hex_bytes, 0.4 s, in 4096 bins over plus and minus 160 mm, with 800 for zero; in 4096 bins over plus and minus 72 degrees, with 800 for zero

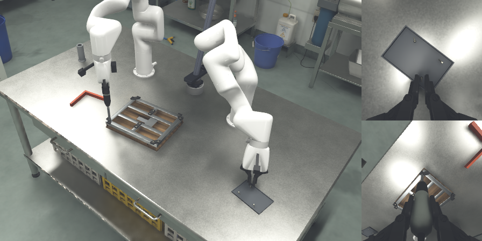R -300 978 1334, 0 100 -1, -16 1 99, 31. L 338 1180 993, -8 91 -41, -98 0 18, 11. Camera 1989, 2 66 75, 100 -3 0

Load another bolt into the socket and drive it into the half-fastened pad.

7F67FD849800800800FFF82D8048B68037FF7F7E05
